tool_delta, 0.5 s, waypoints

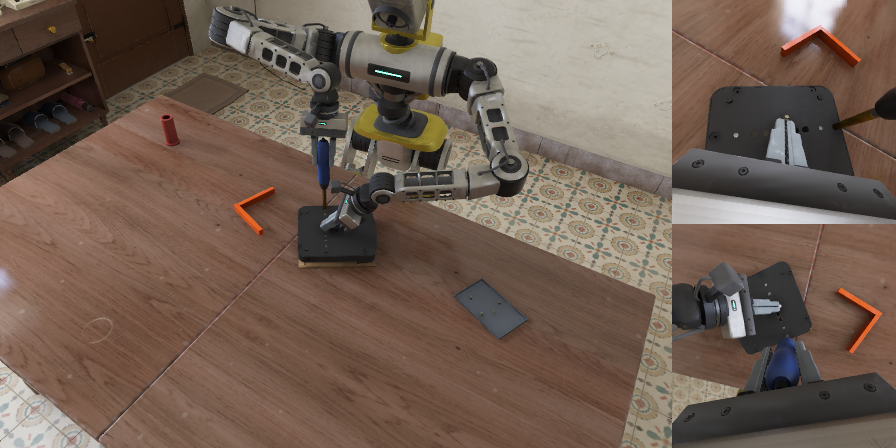R -23 782 1024, -2 97 -23, -99 1 13, 30. L -16 931 945, -65 75 16, 24 0 97, 2. Base. Camera 1748, 1 70 71, 100 -1 0

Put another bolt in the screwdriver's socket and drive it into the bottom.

R499501506500500500470 L495499506500501500498 B500500500
